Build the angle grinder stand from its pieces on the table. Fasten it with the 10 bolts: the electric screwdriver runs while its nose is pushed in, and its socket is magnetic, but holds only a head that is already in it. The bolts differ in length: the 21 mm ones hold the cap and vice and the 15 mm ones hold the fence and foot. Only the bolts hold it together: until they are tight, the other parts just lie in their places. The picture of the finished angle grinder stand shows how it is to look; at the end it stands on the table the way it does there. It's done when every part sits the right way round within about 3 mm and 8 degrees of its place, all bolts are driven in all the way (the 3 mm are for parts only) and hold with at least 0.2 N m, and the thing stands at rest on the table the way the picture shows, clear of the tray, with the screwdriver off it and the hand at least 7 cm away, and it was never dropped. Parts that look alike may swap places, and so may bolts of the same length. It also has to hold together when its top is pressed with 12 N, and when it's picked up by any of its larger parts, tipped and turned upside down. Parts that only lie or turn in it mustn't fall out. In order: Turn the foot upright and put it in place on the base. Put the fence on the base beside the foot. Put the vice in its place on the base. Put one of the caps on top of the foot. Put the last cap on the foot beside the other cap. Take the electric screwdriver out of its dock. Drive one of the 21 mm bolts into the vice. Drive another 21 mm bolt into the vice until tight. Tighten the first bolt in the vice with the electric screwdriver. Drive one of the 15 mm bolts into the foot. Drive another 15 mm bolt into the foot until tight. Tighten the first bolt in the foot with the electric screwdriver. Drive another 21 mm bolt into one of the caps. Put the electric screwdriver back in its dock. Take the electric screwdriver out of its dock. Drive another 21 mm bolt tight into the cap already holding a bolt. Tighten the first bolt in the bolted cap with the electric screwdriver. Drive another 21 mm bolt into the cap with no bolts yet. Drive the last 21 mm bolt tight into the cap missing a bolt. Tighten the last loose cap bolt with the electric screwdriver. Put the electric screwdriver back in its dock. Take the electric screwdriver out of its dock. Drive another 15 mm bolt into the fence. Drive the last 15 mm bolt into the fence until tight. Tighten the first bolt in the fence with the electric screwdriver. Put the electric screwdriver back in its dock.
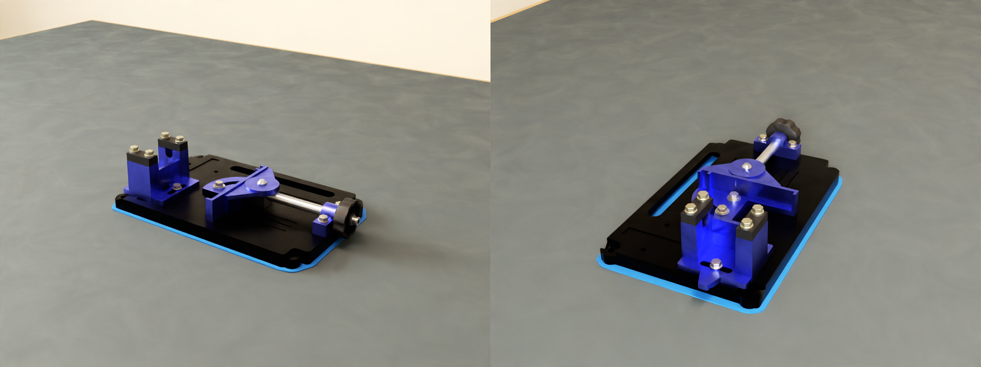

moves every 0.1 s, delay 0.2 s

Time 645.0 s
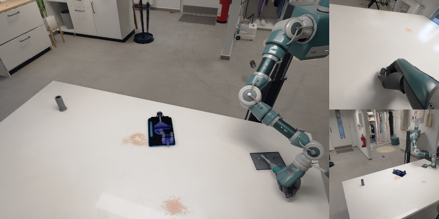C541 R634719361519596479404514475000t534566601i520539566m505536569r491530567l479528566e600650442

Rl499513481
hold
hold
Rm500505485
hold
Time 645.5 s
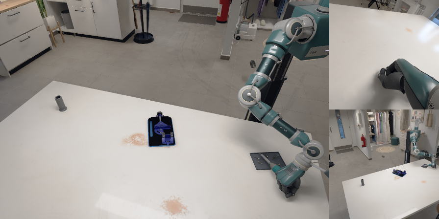C541 R634718362519596479404513475000t535565602i520539566m505536569r491530567l480528566e600650442

hold
hold
hold
Rl498512481
hold
hold
Rt499502498
hold
hold
hold
hold
hold
Rt499501500
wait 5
R503498503499499500500
R514498506499493500500r499511484
R525499509500487500500
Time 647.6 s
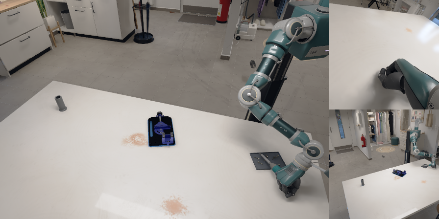C541 R634718362519596479404514475000t535565602i520539566m506536569r491530567l479528566e599650442

R531500512500483500500i499505490
R531500515499482500500
R530498517499483500500m500506486
R528498518500483500500
R525499517500484500500e496499502
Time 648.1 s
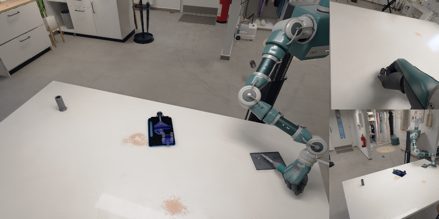C541 R647718366523596484413513452000t535565602i520539566m506536569r491530567l479528566e599651444

R521500517500486500500
R520499518500486499500
R520498520500485499500
R519498522499485500500
R518499524499484500500
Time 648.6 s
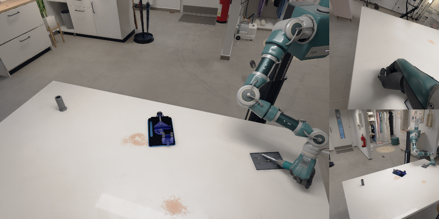C541 R657718374526596490427513433000t535565602i520539566m506536569r491530567l479528566e598651445

R517499526500483500500e490495504
R514499525500485500500
R509499516500491500500
Rl499513480
R501499502
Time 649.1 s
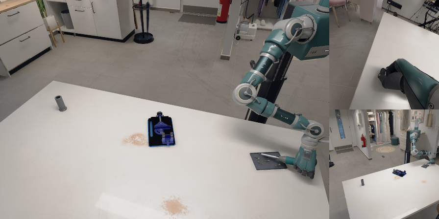C541 R666718386528596498451513414000t535565602i520539566m506536569r491530567l479528566e593650448

hold
Rr498511485
hold
Rm499506486
hold
Ri500505490
hold
hold
Rt499501499
Rl498512481
hold
Rm500506486
R500498501500500500500r499511485
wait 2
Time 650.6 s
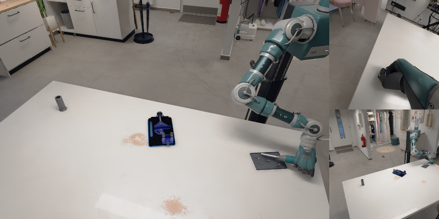C541 R667718387528596499452513413000t535565602i520539566m505536569r491530567l479528566e593650448

R501499501500501500500
hold
Rt499502499l499513481
hold
hold
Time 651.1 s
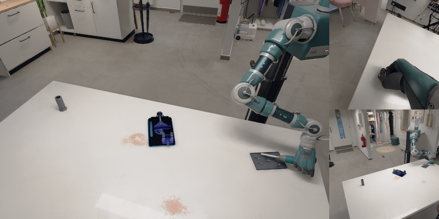C541 R667718387529596499452513413000t535565602i520539566m505536569r491530567l479528566e593650448

hold
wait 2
R504499509500496500500
R509499519500490500500m500506485
R510499527500485500500
R509500529500484500500l498512481
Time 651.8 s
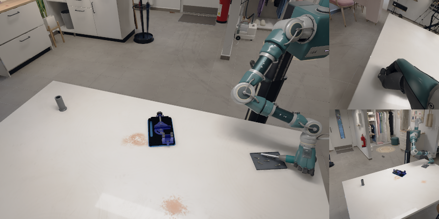C541 R668718390529596501458514410000t535565602i520539566m505536569r491530567l480528566e592649449

R504500524500487500500
R500499516500491500500
R497499508e491492501
R495499503
R494498501500500500500
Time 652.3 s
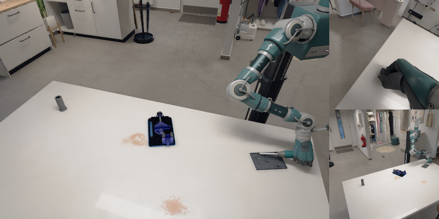C541 R670718400528596507477514404000t535565602i520539566m505536569r491530567l479528566e587646451

R495498501
R495498501
R494499501
R494500500
R495500500
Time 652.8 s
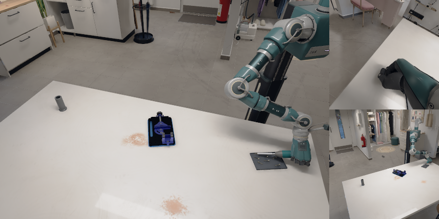C541 R667718400528596507478514403000t535565602i520539566m505536569r491530567l479528566e585644452

R497499501
hold
R500499501l499513481
Rt500501500
hold
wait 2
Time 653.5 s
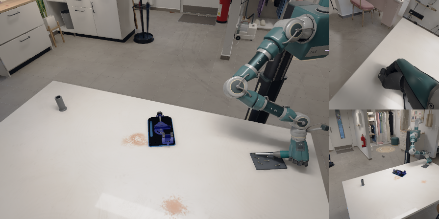C541 R665718400528596507478514403000t535566601i520539566m506536569r491530567l480528566e584644452

hold
Rm500506486
Rt499502499
Rt499502498l498513481
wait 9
Rt499501500
hold
hold
R500498501
hold
R499498500t499501499
hold
R498499501
hold
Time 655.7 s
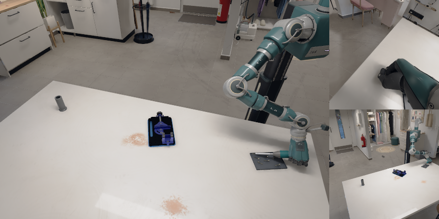C541 R665718400528596507478514404000t535565602i520539566m506536569r491530567l480528566e584643452

R499499502
hold
R499500502
hold
R498500501
hold
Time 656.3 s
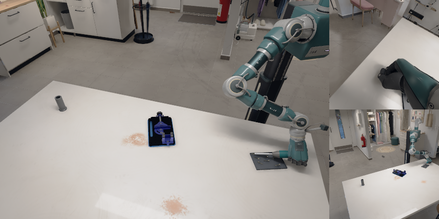C541 R664718400528596507478514403000t535565602i520539566m506536569r491530567l480528566e583643453

R499499501
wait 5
Rt499502499
hold
Rl497512482
hold
hold
Rl498513482
hold
hold
Rl498513481
hold
hold
hold
hold
Rl499513481
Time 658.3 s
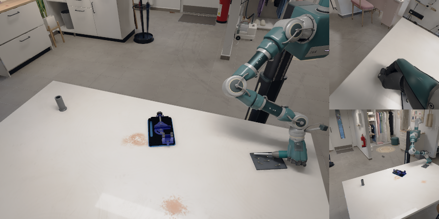C541 R663718400528596507478514403000t535565602i520539566m506536569r491530567l480528566e583643453

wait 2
R499499502
R499499501
R499500500l498512481
R500501502503499499500
R500500506510497497500
R501499509516495495500
R501498510518494494500m499505485
R501497511519493493500
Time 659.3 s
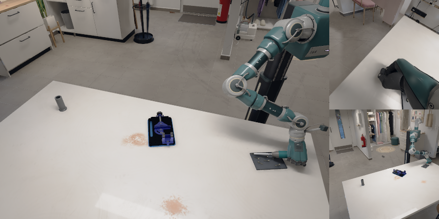C541 R664719402529594516481522404000t535565602i520539566m506536569r491530567l479528566e582640451

R500496511519493493500
R499495510519493493500
R499495510518494493500
R499494509518494493500
R499493509519494493500
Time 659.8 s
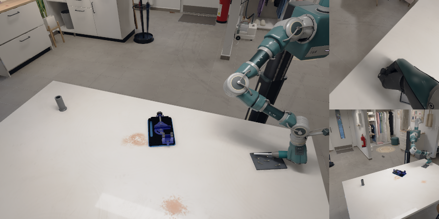C541 R664717407533581549496553415000t535565602i520539566m505536569r491530567l479528566e582636446

R499493509519494493500
R498493509519493493500e507500491
R498493508519493493500
R498492507519494493500
R498492507519494493500m500506486
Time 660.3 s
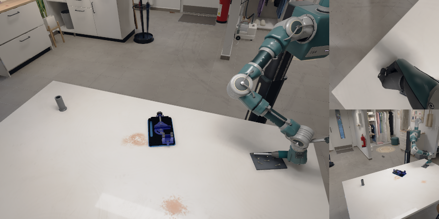C541 R664713412532557575511577437000t535565602i520539566m505536569r491530567l479528566e586636441

R497492507519494493500
R497494506513496495500t499501498
R498496503504499498500
R498499501497502500500t499501499
R499500500494503501500
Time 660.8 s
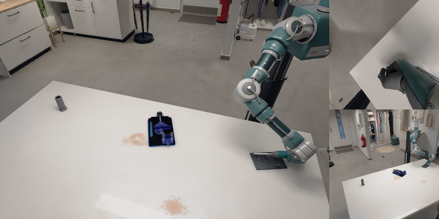C541 R664708415528531591523590462000t535565601i520539566m505536569r491530567l479528566e592638437

R500499500494503501500
R503496499
R505493500l499513481
R506491503
R505491507499501501500
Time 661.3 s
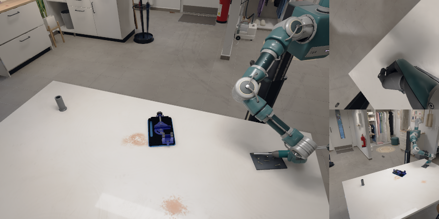C541 R664708415530538588522587456000t534565601i520539566m505536569r491530567l479528566e590637438

R504494509t500501500
R503497509
R503499507l498513481
R503499505
hold
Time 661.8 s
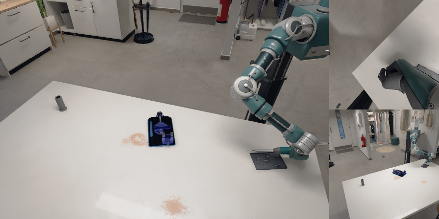C541 R666705418531538587521587455000t535565602i520539566m505536569r491530567l480528566e588637439

Rr498511484
R500499501499500502500
hold
Rt499502499
Rm500506485
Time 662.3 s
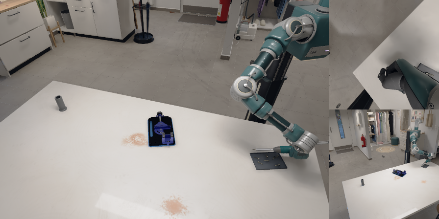C541 R666705418530538587521587455000t535565602i520539566m505536569r491530567l480528566e588636439

hold
hold
hold
hold
hold
hold
Ri499505490
hold
Rr499511485
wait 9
Rm501506486
Rl498512482
hold
hold
hold
Rm500506486
hold
hold
hold
Ri500505490
hold
hold
Rm499506486
Rl498513481
Rt499501499
hold
hold
hold
R501496501
R501490501l499513481
R501483500499501501500
R500476496499502501500
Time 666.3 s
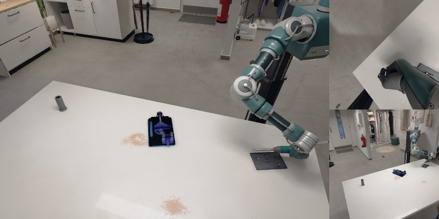C541 R667704418530538587521587455000t535565602i520539566m505536569r491530567l479528566e587636439

R498469492498504500500
R496460488498507500500m500506486
R492453486498509500500l498512481e482475503
R488449485497511500500
R484449483496512500500
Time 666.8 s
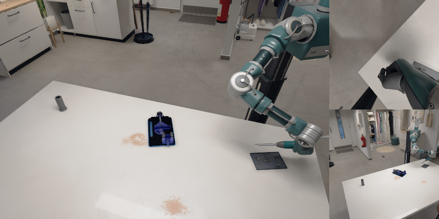C541 R666690415537539584518586452000t535565602i520539566m505536569r491530567l480528566e581628440

R480451482497512500500i499505490
R476453481497513500500
R473456482496514500500
R470458483496515500500
R466462484496515500500
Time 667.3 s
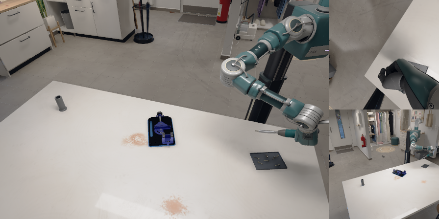C541 R656665405555543571508582444000t535565602i520539566m505536569r491530567l479528566e570614447

R463464484495515500500
R461466484495516500500
R459467484495516500500
R457471484495516501500
R455473485495516501500t499502500
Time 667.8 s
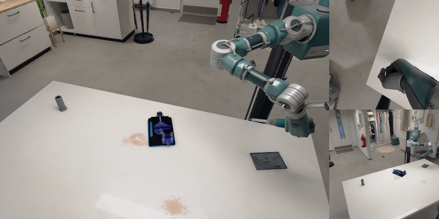C541 R638647395573547550492578437000t535565602i520539566m505536569r491530567l479528566e561599460

R454475487495516501500
R453476489494516501500
R453479490494517502500
R452481491494517502500e497480525
R451482493494516502500t499502498
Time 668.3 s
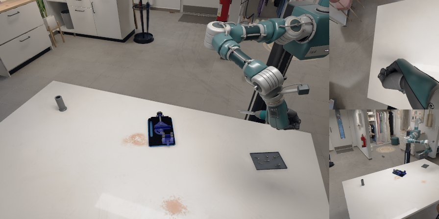C541 R615635386583551523474571435000t535565603i520539566m505536569r491530567l479528566e557585473

R450483495494516502500
R450483497494517503500m501505485
R450484499493517503500
R449485501493516503500
R449487503493516503500l499513481
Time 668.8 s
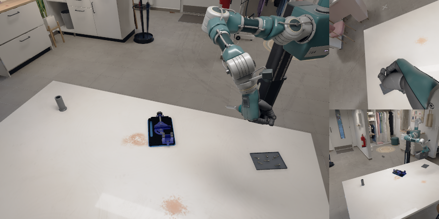C541 R590627382584553492454563438000t534566602i520539566m506536569r491530567l479528566e557576486

R448487504493517504500
R449488506492517504500m500506486
R449489508492517504500i500505490
R449491509492517504500
R450492510491517505500
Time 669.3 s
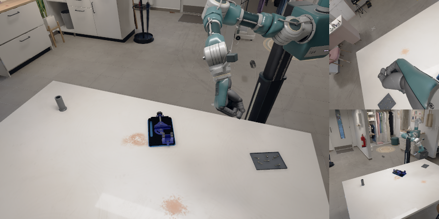C541 R563621382575553461435553446000t534566602i520539566m506536569r491530567l480528566e559570497

R452493511491517505500
R455494513491517505500
R457495515491517505500t499501498m499506486l498512481
R459498517491517506500r498511484
R460501520491517506500
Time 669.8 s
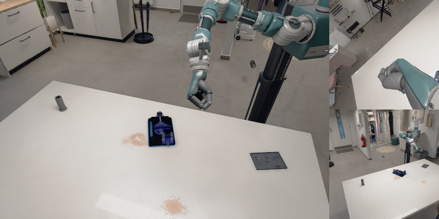C541 R537617386556549433418540459000t534566602i520539566m506536569r491530567l480528566e561569506

R463504522491517506500
R466506522491516507500t500501500
R469509522491516507500
R471513522491516507500
R474518522491515508500e498499492
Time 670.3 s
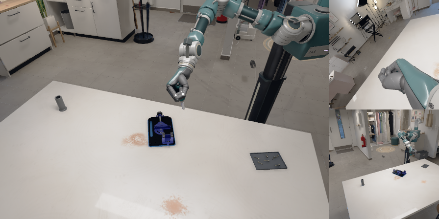C541 R516619395530539413405525479000t535565601i520539566m505536569r491530567l479528566e563566511

R479522522490515508500
R482528522490515508500
R486533523491515509500
R490539522491515510500m500506486r499511485
R495543520491514509500t499501500i500505491
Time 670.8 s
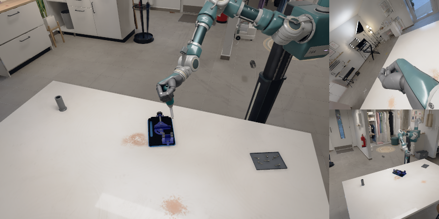C541 R503630406502524403401510501000t535565601i520539566m505536569r491530567l479528566e561568507

R500544515493512508500
R504539510495509506500
R505533505497505504500
R504527501
R502522499500501501500
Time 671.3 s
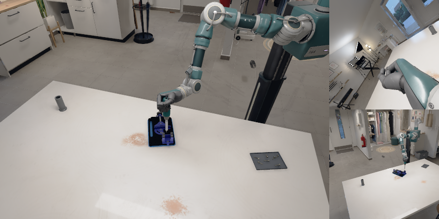C541 R500650415480510402402498520000t535565602i520539566m505536569r491530567l479528566e556582494

R502518499l499513481
R502515500
R502510500
R501505500501500499500t500502499m501506486
hold
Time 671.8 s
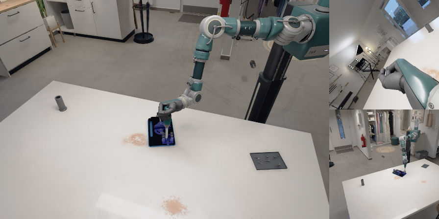C541 R501661414479508403402497521000t535565602i520539566m505536569r491530567l480528566e556588484

hold
Rt499501500
R501498501501500499500t499500500
Rm500506486
hold
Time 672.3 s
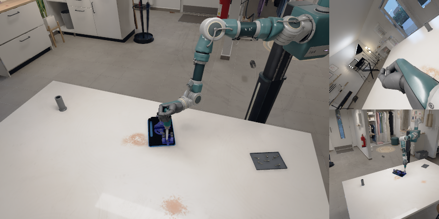C541 R501662414479509403402498521000t535565602i520539566m506536569r491530567l480528566e556588484

hold
Rl498513482
Rt499501499
Rm499506486
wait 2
Rt499501499
hold
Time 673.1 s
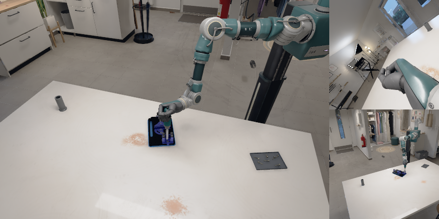C541 R501662414479509403402498521000t534565602i520539566m505536569r491530567l479528566e556588485

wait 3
R502500500m500506486
R503501501501500499500t499502499
R503502501
R502501501
R501501501
R501501501
R501502501
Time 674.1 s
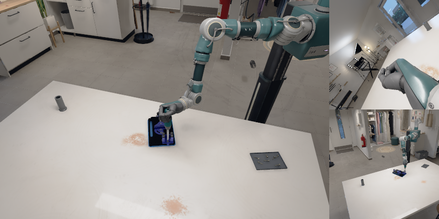C541 R501663414479509403402499521000t534565602i520539566m505536569r491530567l479528566e556588484

Re501502490
R502501500
hold
R501499500t499501500
hold
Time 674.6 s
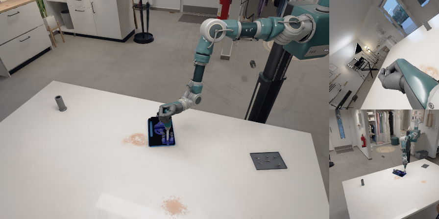C541 R501664414479509403402499520000t534565602i520539566m505536569r491530567l479528566e556588481

hold
R502499501
Rm501506486
hold
hold
Rt499502499
Rm500506486
hold
Rt500501499
Rt500500499
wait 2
Rm499506486
hold
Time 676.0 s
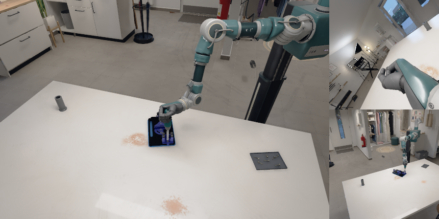C541 R501664414479509403402499520000t534565602i520539566m505536569r491530567l479528566e556588482

Rt499501500
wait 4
R501500500t499502499
hold
R501500499
R502499500m500506486
R503499500
R503499502i499506491
R502498503
R501499503
R499499502
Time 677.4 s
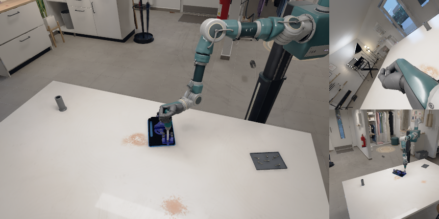C541 R502664414480510403402499520000t534565602i520539566m505536569r491530567l479528566e556588482

R499499500t500501500
R499499498
R501499497t500501499
R503498498
R504498500
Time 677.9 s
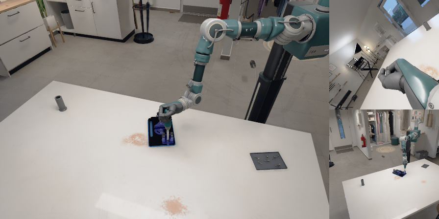C541 R501664414479510403402499521000t535565603i520539566m505536569r491530567l479528566e556588482

R504498502
R502499503
R500499504t499500500
R499500502
R500500500i500505491
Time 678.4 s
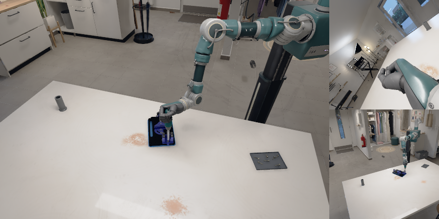C541 R502664415479509403402499521000t535565602i520539566m505536569r491530567l479528566e556588482

R501500498
hold
Rt499501499r498511486
hold
Rt499502499
